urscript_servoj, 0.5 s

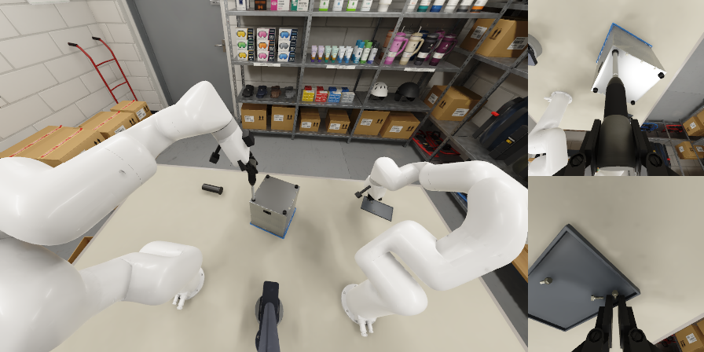R joints -60 34 44 119 -60 39 -87, 559 -510 792, 10 -24 -97, 92 40 0, 7. L joints 3 -35 15 125 32 79 111, 351 102 1154, 6 -42 -91, 99 14 0, 34. Camera -81 9 1568, 68 8 -73, 11 -99 0
servoj([-1.0441, 0.5979, 0.7765, 2.0824, -1.0549, 0.6875, -1.5173]) # right
rq_move(234) # right
servoj([0.0486, -0.6077, 0.2696, 2.1847, 0.5604, 1.3769, 1.9341]) # left
rq_move(159) # left

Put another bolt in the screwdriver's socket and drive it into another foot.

servoj([-1.0368, 0.6051, 0.7663, 2.0822, -1.0653, 0.6828, -1.5007]) # right
rq_move(255) # right
servoj([0.0496, -0.6144, 0.2679, 2.1887, 0.5603, 1.3808, 1.9346]) # left
rq_move(198) # left
